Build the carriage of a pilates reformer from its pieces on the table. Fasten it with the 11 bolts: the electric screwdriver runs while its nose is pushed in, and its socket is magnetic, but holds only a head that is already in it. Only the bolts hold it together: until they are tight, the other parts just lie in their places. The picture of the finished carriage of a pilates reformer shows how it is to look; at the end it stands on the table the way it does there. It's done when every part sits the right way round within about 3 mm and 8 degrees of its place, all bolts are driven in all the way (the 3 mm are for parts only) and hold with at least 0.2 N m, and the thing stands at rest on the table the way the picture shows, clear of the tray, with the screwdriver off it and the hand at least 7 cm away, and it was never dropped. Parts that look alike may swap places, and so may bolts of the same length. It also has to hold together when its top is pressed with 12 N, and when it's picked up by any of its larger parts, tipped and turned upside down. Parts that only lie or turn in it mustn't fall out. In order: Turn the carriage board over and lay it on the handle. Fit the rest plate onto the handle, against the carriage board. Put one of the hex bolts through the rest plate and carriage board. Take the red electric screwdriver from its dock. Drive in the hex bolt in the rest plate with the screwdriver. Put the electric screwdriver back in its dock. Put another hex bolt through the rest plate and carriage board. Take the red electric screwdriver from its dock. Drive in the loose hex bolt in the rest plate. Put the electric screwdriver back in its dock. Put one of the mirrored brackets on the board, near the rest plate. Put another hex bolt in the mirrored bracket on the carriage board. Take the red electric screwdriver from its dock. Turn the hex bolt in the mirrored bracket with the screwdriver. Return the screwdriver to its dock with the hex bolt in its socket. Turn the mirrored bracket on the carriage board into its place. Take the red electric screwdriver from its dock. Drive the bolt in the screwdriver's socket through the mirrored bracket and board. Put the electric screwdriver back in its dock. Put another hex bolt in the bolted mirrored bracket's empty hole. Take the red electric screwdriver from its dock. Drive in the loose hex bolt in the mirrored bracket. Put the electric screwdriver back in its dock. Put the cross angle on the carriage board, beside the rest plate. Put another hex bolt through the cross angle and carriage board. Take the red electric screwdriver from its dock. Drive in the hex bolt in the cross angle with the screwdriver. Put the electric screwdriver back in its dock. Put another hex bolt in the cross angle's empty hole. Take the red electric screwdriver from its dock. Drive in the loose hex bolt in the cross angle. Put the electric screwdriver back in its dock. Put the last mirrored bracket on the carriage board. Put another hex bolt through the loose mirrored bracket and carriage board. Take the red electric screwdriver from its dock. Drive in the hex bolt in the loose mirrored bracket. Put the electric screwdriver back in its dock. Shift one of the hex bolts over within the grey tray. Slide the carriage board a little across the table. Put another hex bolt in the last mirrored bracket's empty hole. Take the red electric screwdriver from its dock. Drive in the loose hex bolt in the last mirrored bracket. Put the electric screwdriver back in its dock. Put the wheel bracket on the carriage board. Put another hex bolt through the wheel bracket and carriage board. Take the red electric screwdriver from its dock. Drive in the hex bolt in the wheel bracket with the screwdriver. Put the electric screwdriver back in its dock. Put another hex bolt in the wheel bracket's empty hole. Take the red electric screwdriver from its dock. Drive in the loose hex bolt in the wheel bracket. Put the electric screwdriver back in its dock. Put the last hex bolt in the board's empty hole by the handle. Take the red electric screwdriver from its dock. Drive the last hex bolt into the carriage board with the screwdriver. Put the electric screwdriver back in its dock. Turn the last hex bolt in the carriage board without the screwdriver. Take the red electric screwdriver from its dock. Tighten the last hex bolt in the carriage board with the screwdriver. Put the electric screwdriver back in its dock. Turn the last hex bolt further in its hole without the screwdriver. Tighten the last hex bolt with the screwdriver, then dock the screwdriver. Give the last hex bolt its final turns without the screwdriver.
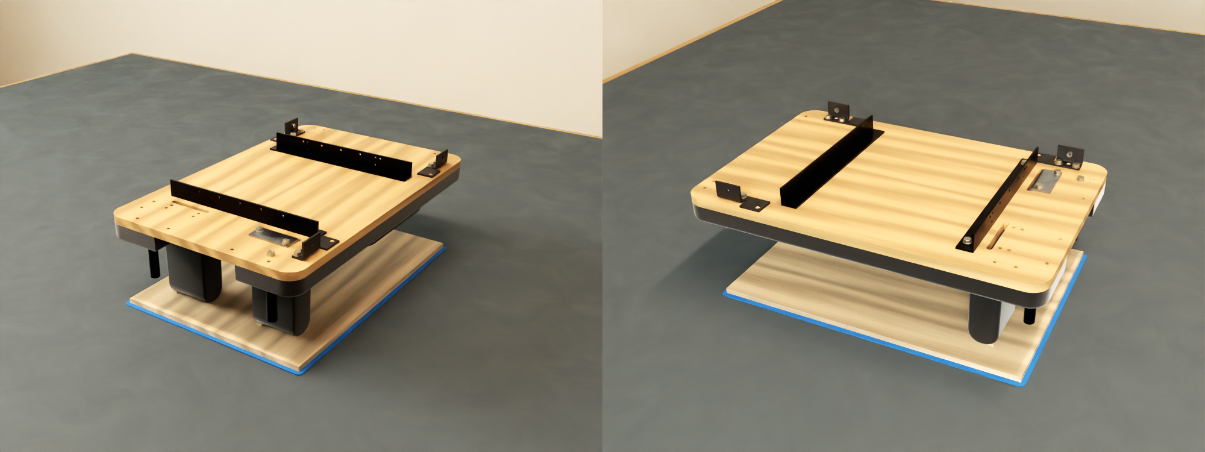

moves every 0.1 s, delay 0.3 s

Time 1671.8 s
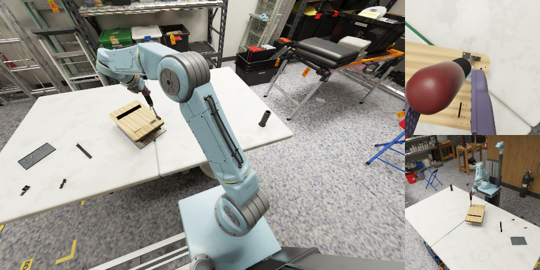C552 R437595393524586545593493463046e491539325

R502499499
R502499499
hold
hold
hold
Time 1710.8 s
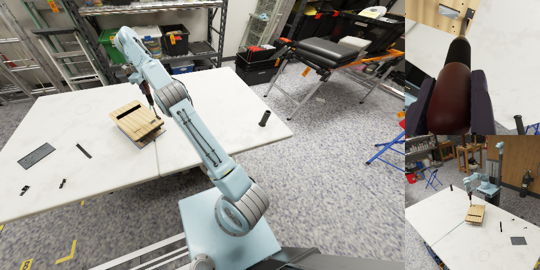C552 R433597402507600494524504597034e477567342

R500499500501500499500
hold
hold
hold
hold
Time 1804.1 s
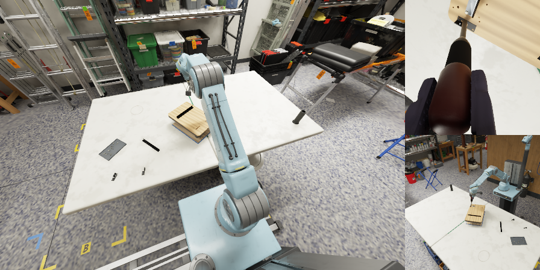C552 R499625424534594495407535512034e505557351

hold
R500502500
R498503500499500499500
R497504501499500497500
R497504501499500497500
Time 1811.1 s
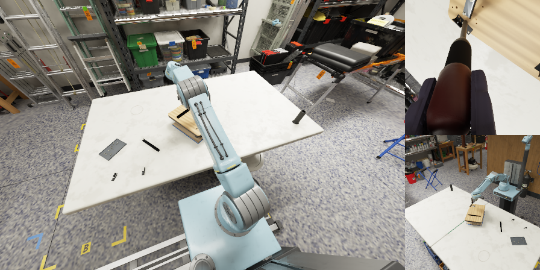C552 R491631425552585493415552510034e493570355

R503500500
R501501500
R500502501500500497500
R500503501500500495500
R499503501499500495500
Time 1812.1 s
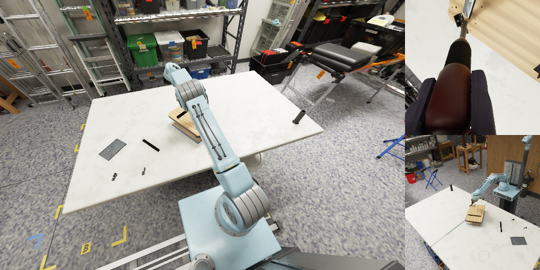C552 R490632425555583491418556510034e491574355

hold
hold
hold
R503500500
hold
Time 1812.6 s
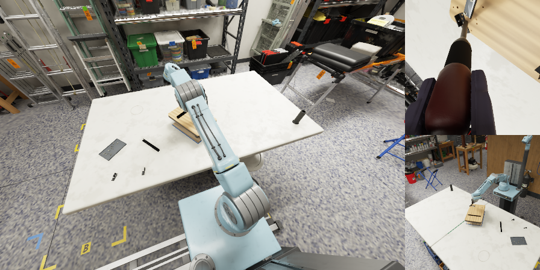C552 R490632425555583492418556510034e491574355

R502500500
hold
R503501500
R502500499
hold
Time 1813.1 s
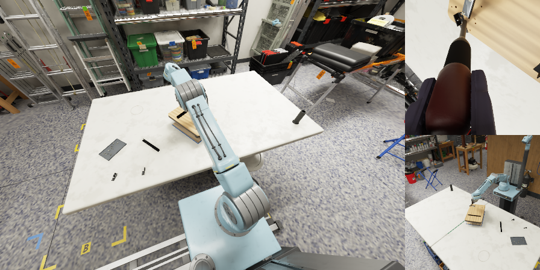C552 R490632426555583492417555510034e491574355

R501502500499500496500
R500504500499500495500
R500504500499500495500
R500503500499500495500
hold
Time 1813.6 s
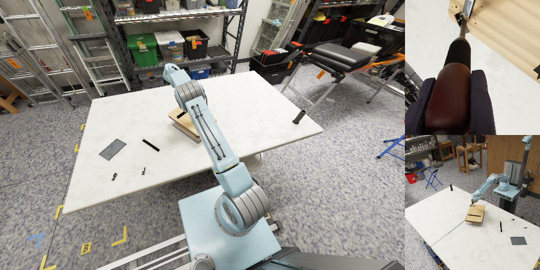C552 R489632426556582492418557510034e490574356

hold
hold
hold
hold
hold
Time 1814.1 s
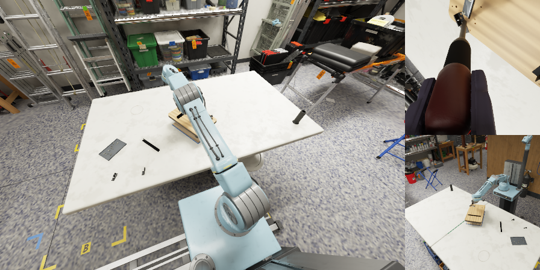C552 R488633426559580492420559509034e489578356

hold
hold
R503501500500500497500
R500504499499501496500
R498505501499501496500
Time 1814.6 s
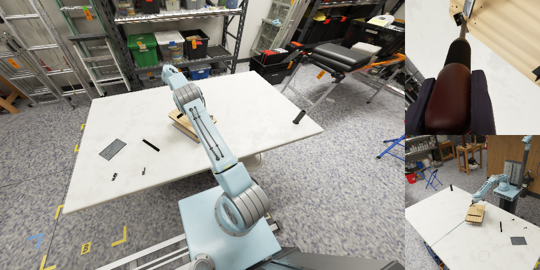C552 R488633426559580492420560509034e489578356

R500504502500500496500
hold
hold
R502502500500500499500
hold
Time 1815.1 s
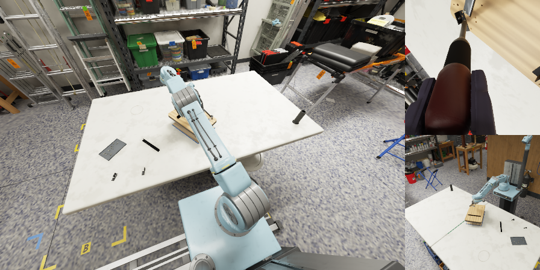C552 R487634426563577491423564509034e487582357

hold
hold
hold
hold
hold
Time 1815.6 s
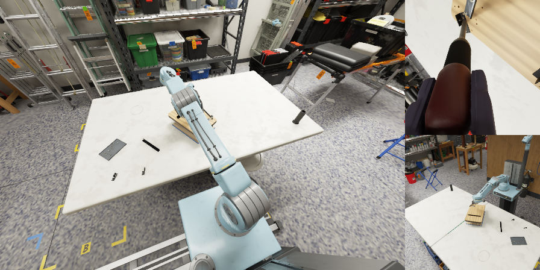C552 R486634426563577490423564509034e486583357

R501503500500501498500
R500504501500500496500
R500504500499500495500
R500505499499501496500
R501504500
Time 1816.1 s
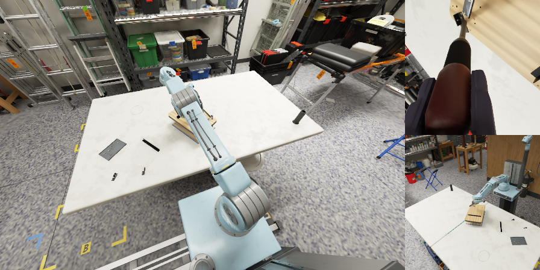C552 R486635426563577491424564510034e486583357

hold
R503500499
hold
hold
hold
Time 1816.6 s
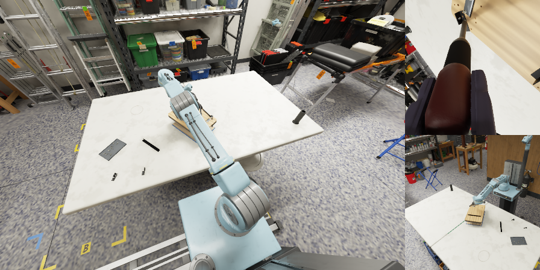C552 R485636426567574491427568509034e484587357

R503501499
hold
hold
hold
hold
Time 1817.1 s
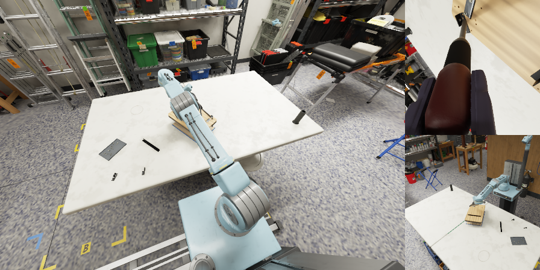C552 R485636426566574490426567509034e484588357

hold
hold
hold
hold
hold
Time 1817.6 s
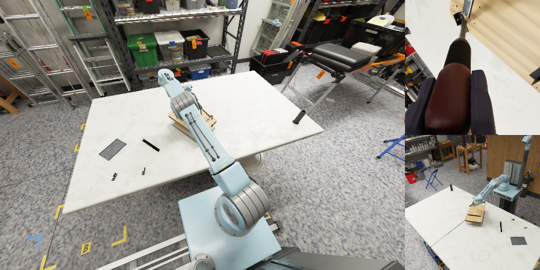C552 R485636426566574491426567509034e484587357

hold
hold
hold
hold
R505499500500500500500
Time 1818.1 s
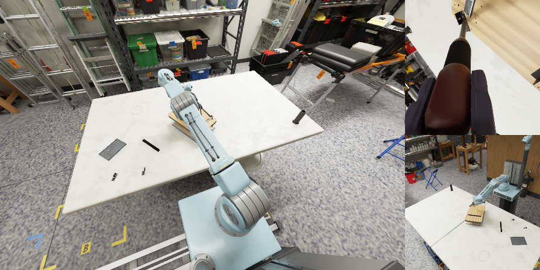C552 R485636426567574490427568509034e484587357

R508495499499500503500
R510492500500500507500
R512492500501500507500
R511493499502500506500
R512492499502500506500
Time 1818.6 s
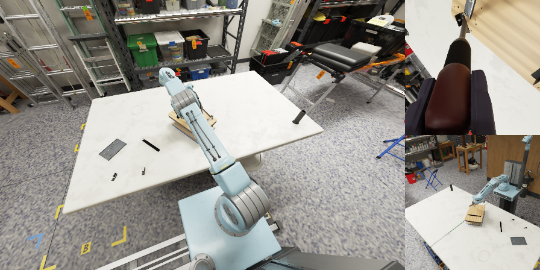C552 R486634426563577490423564509034e485585357

R513492498501500507500
R512493499500500506500
R512494499500500506500
R512494499501500506500
R512490498501500507500
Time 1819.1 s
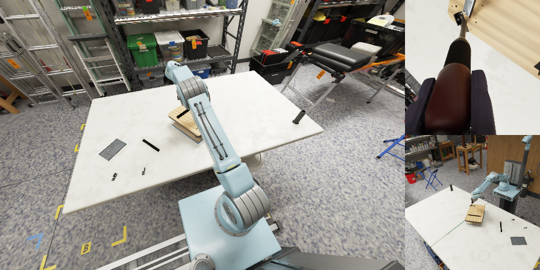C552 R492630425550586493415551511034e493570355

R512492498501500506500
R510493499501500506500
R511492498501500506500
R512493499501500506500
R512492499501500506500
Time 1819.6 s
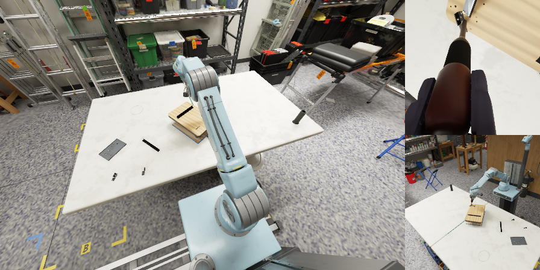C552 R498627425537593494408538511034e502561353

R512493499501500507500
R512495498500500506500
R512496498500500506500
R511496498500500507500
R512496497501500507500
